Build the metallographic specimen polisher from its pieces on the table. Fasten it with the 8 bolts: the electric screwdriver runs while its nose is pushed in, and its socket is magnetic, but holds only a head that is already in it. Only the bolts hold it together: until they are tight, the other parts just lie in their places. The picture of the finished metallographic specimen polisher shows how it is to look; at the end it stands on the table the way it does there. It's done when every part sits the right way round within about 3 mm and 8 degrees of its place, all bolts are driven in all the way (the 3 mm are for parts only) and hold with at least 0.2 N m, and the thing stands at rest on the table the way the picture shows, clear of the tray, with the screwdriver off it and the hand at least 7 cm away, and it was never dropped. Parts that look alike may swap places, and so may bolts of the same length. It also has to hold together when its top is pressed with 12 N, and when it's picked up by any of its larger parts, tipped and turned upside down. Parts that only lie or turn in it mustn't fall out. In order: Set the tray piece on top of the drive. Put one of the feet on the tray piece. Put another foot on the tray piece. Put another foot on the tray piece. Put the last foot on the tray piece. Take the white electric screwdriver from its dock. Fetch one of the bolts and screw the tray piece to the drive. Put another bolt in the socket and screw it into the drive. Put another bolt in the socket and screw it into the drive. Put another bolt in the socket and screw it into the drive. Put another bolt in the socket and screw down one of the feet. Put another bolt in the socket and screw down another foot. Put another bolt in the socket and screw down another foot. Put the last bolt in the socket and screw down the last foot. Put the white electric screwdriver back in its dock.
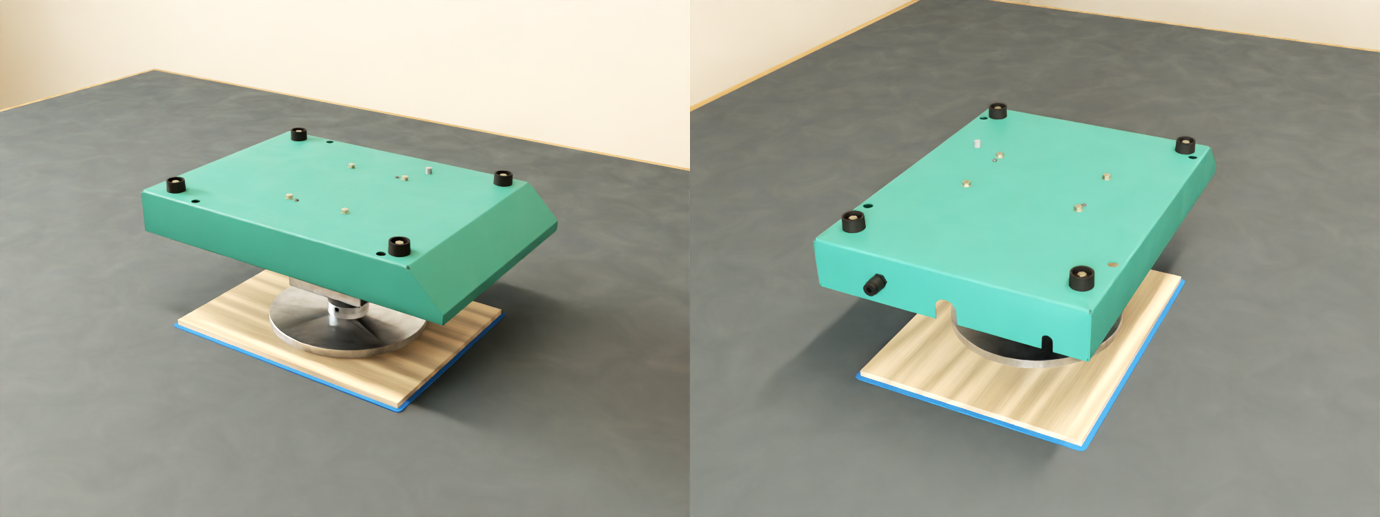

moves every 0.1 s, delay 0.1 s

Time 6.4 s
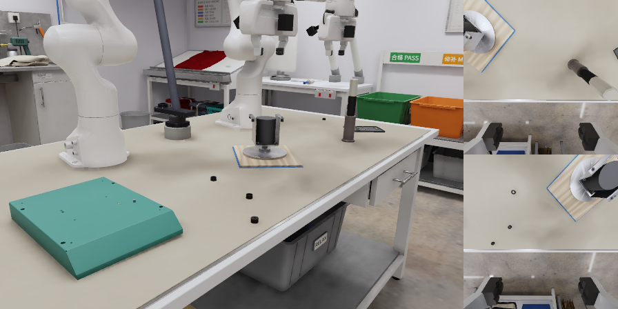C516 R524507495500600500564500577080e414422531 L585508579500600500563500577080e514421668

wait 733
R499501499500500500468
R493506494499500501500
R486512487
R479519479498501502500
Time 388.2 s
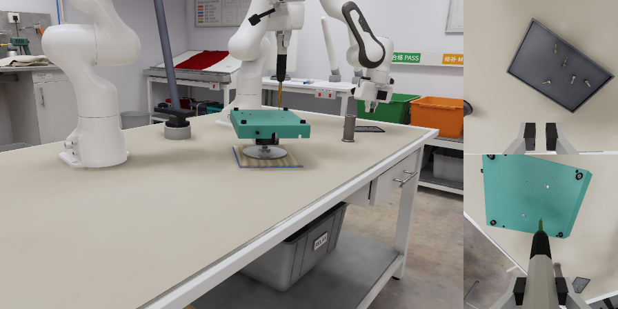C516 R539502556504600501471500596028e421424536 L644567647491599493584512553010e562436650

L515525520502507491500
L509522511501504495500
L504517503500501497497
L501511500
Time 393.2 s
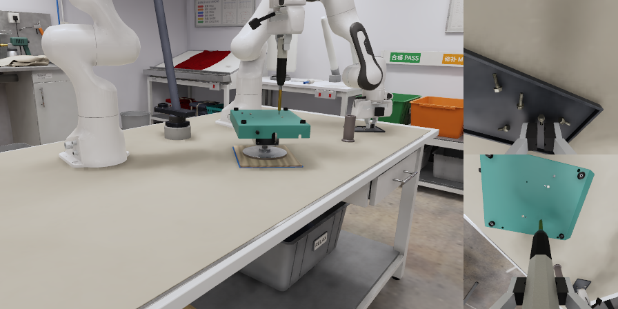C516 R539504556503600501471500596028e423424533 L649585654502600495589500545007e575447650

R501501501
R500502502
R499502502
R498501501
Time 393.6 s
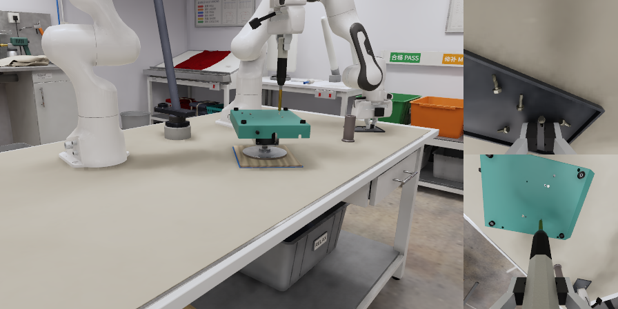C516 R540504557503600500472501596028e424424533 L649585654502600495589500545007e576447650

R498501501
R498502500
hold
R499502499
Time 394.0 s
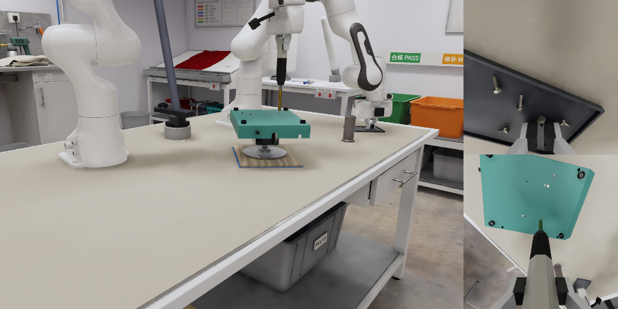C516 R539504557504600500471501596028e422424535 L649585654502600495589500545007e576447650

R500502499
hold
R501502500
R500502501
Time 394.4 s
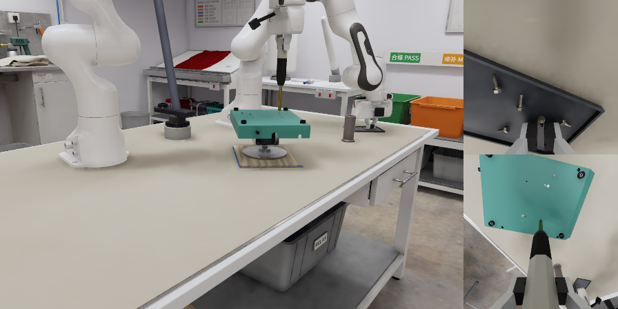C516 R539504556504600501471500596028e423424534 L649585654502600495589500545007e576447650

hold
R499502501
R499503500
R499504500
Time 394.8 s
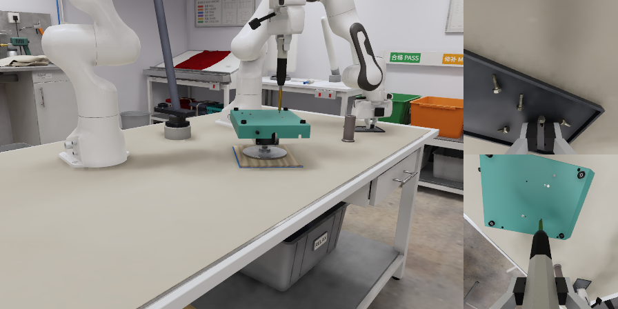C516 R539504557504600501471501596028e423424533 L649585654502600495589500545007e576447650

R499504500
R499504500
R499504500
R499504500
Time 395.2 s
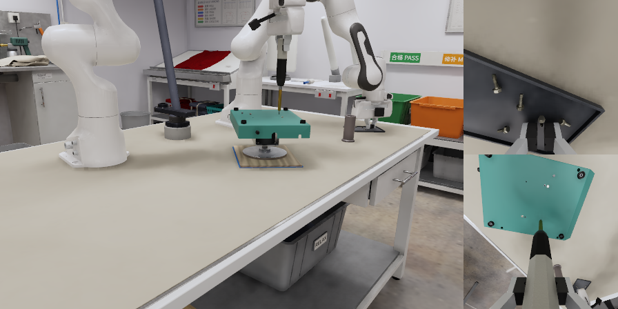C516 R539505557504600501471500596028e423424533 L649585654502600495589500545007e576447650

hold
hold
hold
hold
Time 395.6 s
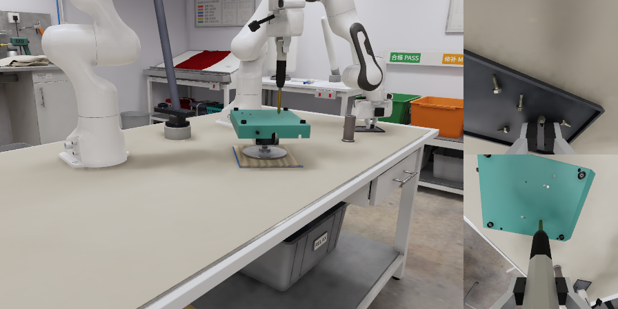C516 R539506557504600501471500596028e423424533 L649585654502600495589500545007e576447650

R500500500
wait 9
R500501500 L501501499
R500503500
R499504500 L500501499
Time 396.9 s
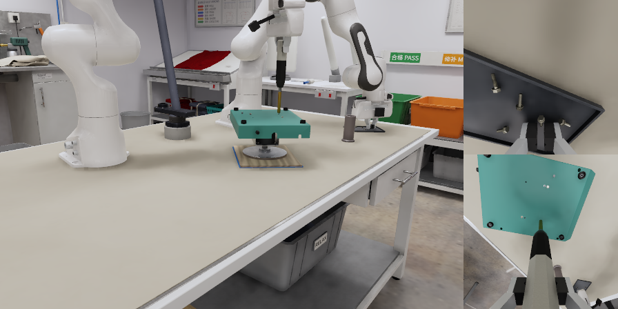C516 R539506557504600501471500596028e423424533 L649585654502600495589500545007e576447650

R499504500 L500500499500500500497
R499505500
hold
R500505500
